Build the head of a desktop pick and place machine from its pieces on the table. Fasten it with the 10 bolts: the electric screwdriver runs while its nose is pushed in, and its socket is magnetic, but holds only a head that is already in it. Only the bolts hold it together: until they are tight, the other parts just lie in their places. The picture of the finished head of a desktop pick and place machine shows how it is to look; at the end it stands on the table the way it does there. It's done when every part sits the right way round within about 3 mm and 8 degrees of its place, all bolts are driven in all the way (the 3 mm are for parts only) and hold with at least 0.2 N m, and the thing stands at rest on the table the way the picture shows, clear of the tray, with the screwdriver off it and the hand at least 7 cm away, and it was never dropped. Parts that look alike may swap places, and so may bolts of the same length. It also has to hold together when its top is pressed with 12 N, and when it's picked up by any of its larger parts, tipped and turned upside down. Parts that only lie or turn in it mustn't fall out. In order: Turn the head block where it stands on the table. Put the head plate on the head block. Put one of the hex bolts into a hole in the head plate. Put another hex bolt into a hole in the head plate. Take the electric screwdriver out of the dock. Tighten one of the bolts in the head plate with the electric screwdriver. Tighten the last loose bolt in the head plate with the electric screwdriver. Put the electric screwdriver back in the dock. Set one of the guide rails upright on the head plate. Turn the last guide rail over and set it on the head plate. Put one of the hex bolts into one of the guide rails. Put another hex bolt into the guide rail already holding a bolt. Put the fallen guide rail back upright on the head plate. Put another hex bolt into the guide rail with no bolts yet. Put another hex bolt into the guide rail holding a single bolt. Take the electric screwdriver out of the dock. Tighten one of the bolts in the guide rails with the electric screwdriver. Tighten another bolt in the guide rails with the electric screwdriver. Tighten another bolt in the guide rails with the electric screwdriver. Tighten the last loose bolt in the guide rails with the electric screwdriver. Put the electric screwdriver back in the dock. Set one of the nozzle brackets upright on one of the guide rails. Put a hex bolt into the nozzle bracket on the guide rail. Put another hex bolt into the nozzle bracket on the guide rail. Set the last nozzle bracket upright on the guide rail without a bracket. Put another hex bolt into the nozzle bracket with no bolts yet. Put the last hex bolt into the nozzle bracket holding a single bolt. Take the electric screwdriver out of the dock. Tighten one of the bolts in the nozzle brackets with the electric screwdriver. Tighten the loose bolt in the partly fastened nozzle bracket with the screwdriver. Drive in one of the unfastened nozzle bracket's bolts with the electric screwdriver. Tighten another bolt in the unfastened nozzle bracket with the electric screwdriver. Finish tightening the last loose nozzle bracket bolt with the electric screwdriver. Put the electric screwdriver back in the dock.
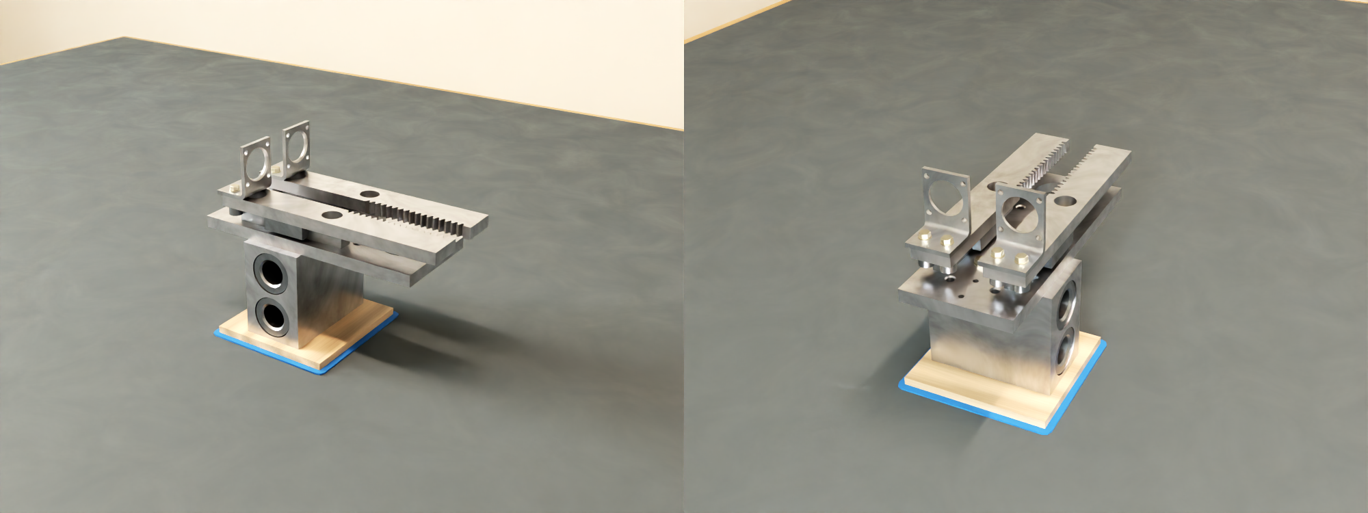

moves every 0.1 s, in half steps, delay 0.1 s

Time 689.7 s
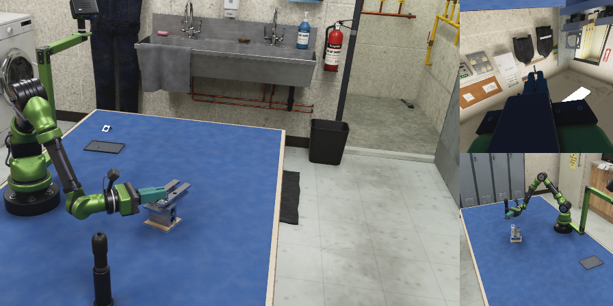C525 R463667531592500539461505592006e378600530

R499516494
hold
hold
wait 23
R499502504
R495504515
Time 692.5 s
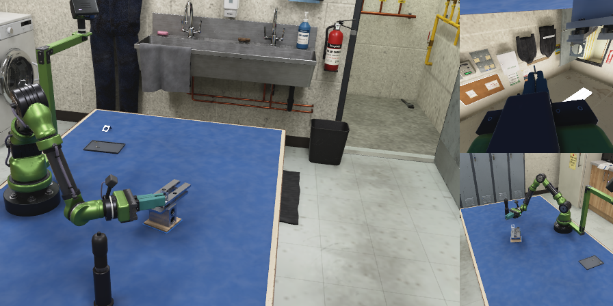C525 R463669531592500538462506592006e378601529

R491504528
R488504539
R487506547
R488506551
R490506551
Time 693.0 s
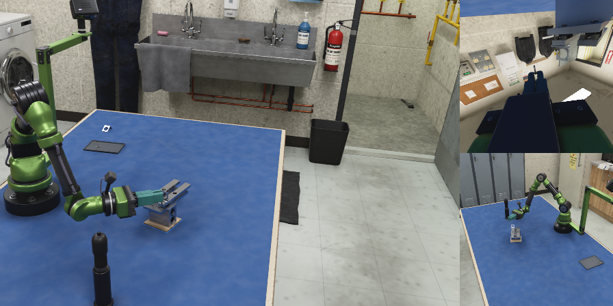C525 R460671540593500538462506592006e378600531

R490508549
R488510543
R491516526
R496520511
R499518504
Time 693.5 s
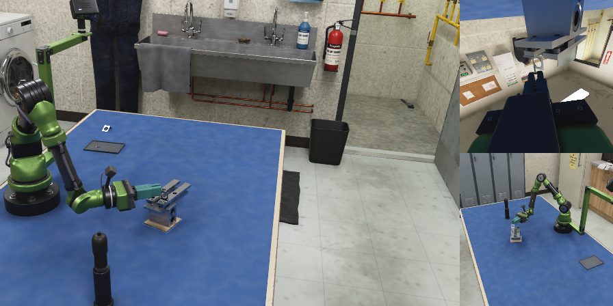C525 R458674551593500538462506592006e380601531

R500514502
R500510500
R500506500
hold
R502502500
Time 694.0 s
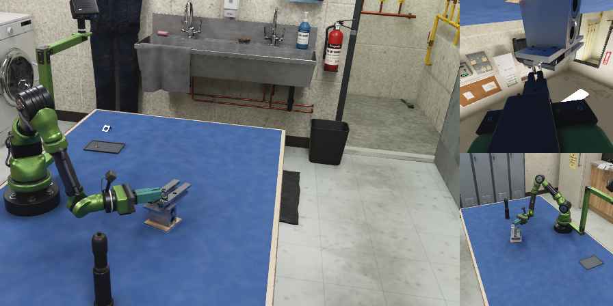C525 R457677551592500538462506592006e381603530

hold
hold
hold
R498502500
R498502498
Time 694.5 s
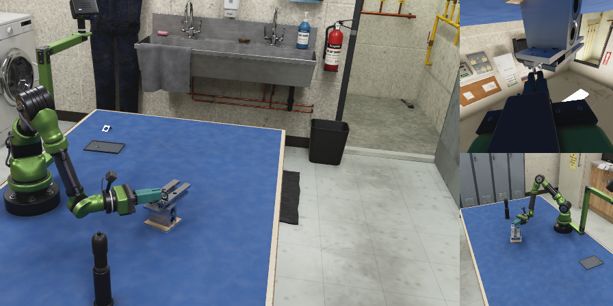C525 R458677551592500538462506592006e381603529

hold
R500500498
R500500498
R502500498
hold
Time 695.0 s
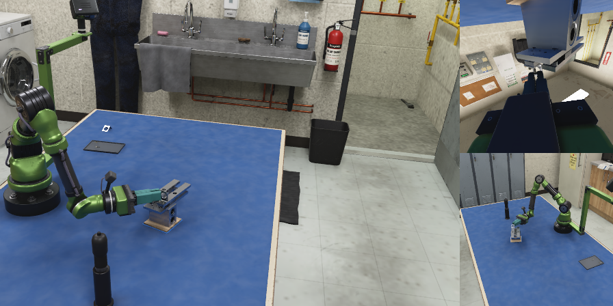C525 R457677551592500538462506592006e381603529

R500500502
R501500504
R501500504
R498500502
R498500500
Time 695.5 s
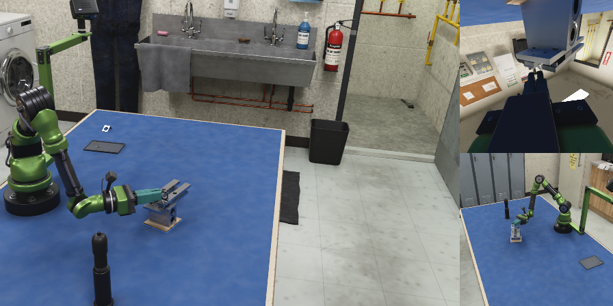C525 R458677551592500538462506592006e382603529

R500500498
hold
R500502498
R500502498
hold
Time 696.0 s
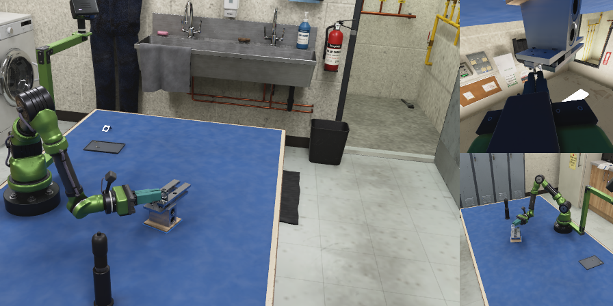C525 R457678551592500538462506592006e381603529

hold
hold
hold
hold
hold
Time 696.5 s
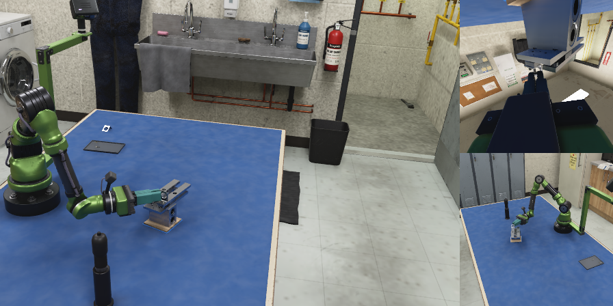C525 R457678551592500538462506592006e381603529

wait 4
R500502500
R500504500
hold
R500502498
hold
hold
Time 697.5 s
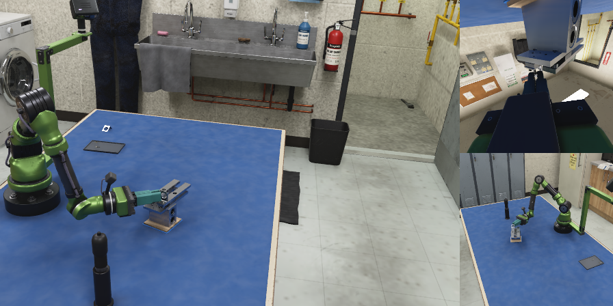C525 R457678551592500538462506592006e382604529

hold
hold
hold
hold
hold
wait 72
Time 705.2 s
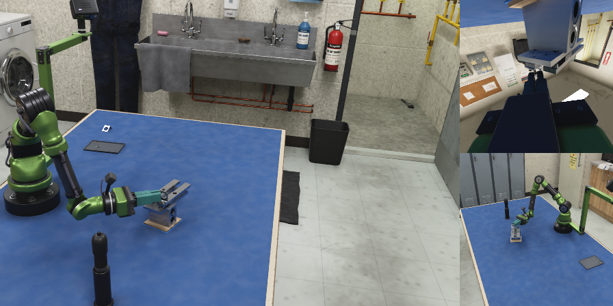C525 R457678550592500538462506592006e382604529

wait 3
R500502502
R500504502
hold
R502502500
R502502500
R502502502
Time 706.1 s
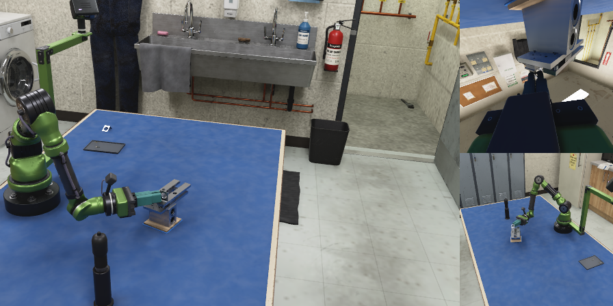C525 R458679551592500538462506592006e382605528

R500502502
R498502502
hold
R498502500500500500500
R498502498
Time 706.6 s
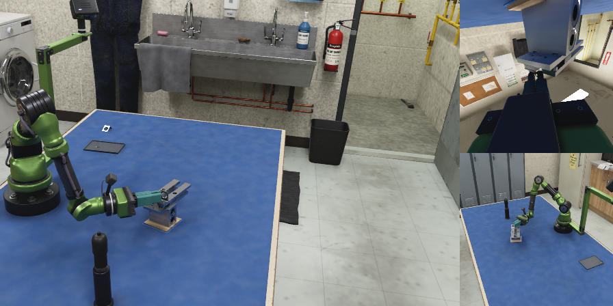C525 R458679551592499538462506592006e382605528

hold
hold
R500502500
hold
R500502500500500500514
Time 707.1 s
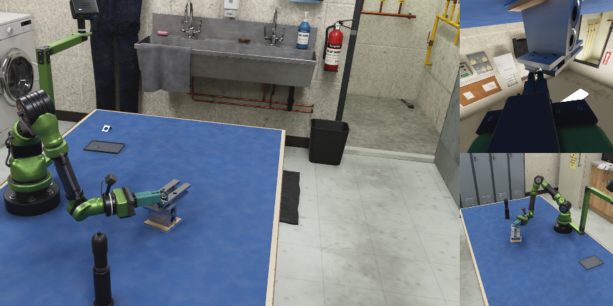C525 R457679551592499538462506592006e382605528

R500502500500500500504
R498502498
R491500496
R486486493
R489464494
R488454513500492500500
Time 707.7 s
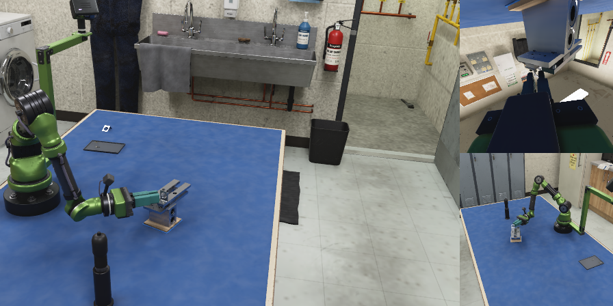C525 R456678550592499538462506592010e381604528

R486452544500480502500
R486464572499466504500
R485482597499456504500
R481496610497450505500
R476504615497446507500
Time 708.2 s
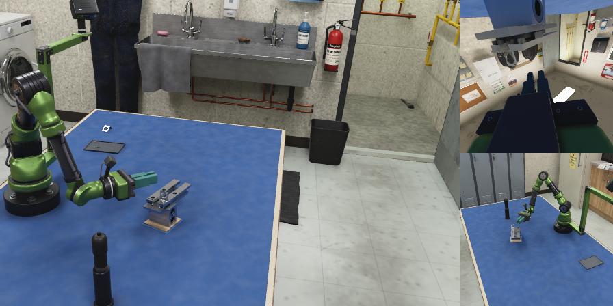C525 R452668567579502562438505578010e379595538

R470506612495444507528
R461506610495442505500
R450508604493442506500
R441512600491440506500
R435516593487438505500
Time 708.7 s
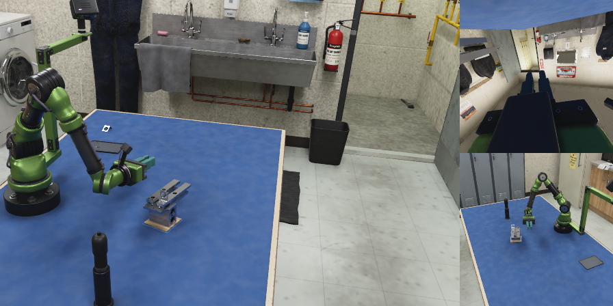C525 R441670597535510593406503535028e386595544

R432524585484436503500
R425528574484436501500
R419530563482434500500
R417530552479434496500
R422532540478436492500
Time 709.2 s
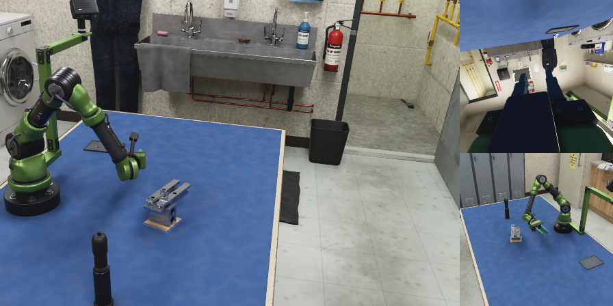C525 R423676617482524595402503481038e394597551

R429534531478436490500
R437536521477436488500
R448536515476438482500
R457536511477440478500
R469536506479440476500
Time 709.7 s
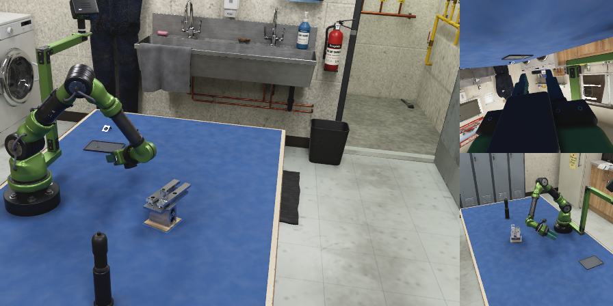C525 R403687625434549557435501424038e401597568

R481536506480442471500
R492534510481442467500
R505532515485444464500
R517532525488446462500
R526530538494446458500e495502558
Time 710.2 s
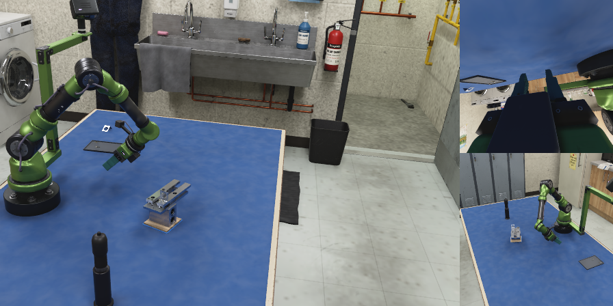C525 R400696627433573513479498402038e401597582

R531526553497448456500
R534520569501450455500
R533514583507452456500
R531512594512454457500
R523508603516456458500
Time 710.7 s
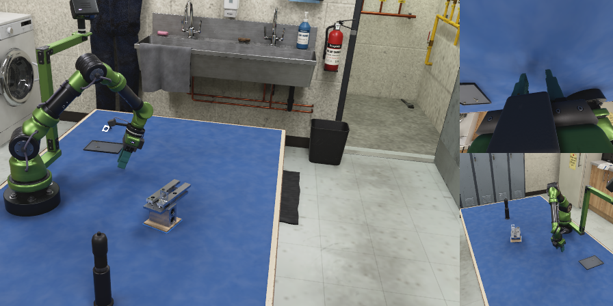C525 R408702643468594487527495404038e398598599

R514500607519460462500
R503494607520464465500
R493490607522468469500
R485488607523470473500
R481486606525472474500
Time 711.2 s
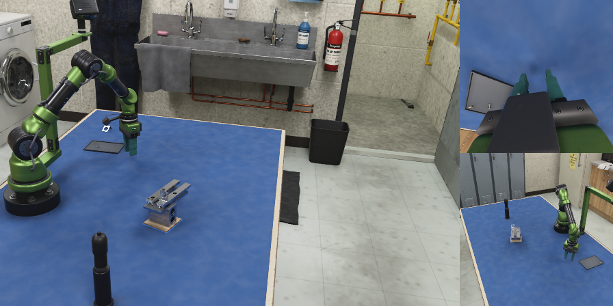C525 R411701675509600501561495421038e389599615

R472486604526472476500
R464484603524472479500e482510530
R457484601525474481500e497516525
R452486597527476482500e503520524
R446486595527476484500e503524524
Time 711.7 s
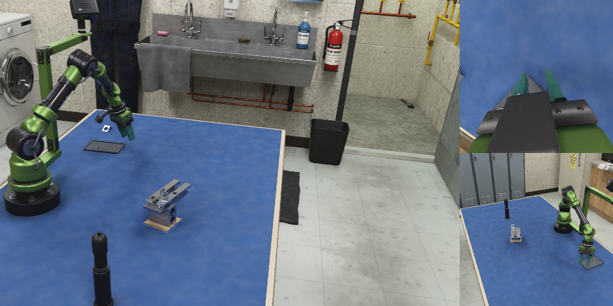C525 R401697704525593528579497438038e385602623

R437486592526474487500e501526526
R428486588526474489500e502528528
R423486585526476489500e502534530
R424486579527476491500e506538529
R429488572527478491500e510544529
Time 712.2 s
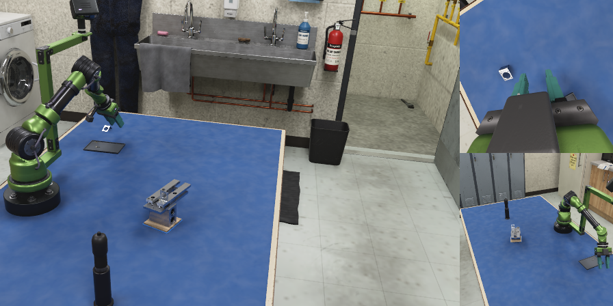C525 R382693728526579555591499458038e385611631

R442500557523482493500e513548526
R459518539515486495500e513548524
R478526521509492496500e514540518
R493522507
R502512500
